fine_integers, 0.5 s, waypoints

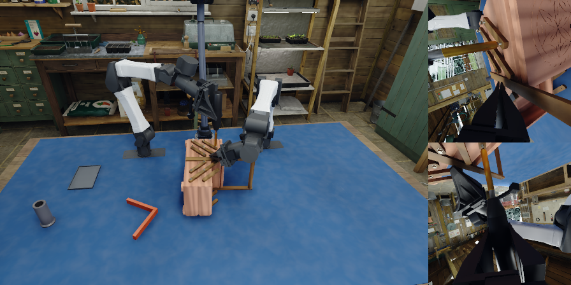R 280 12 301, 63 71 -31, -75 66 -1, 35. L 348 -13 174, -27 -84 -46, 45 31 -84, 3. Camera 1113 -134 744, -82 14 -55, 15 99 2
27952,1212,30145,-8003,17580,5686,3478,34804,-1260,17351,8557,25354,-16248,306

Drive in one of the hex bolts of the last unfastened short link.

27991,1264,29700,-7972,17696,5610,2485,34783,-1282,17420,8577,25353,-16238,389
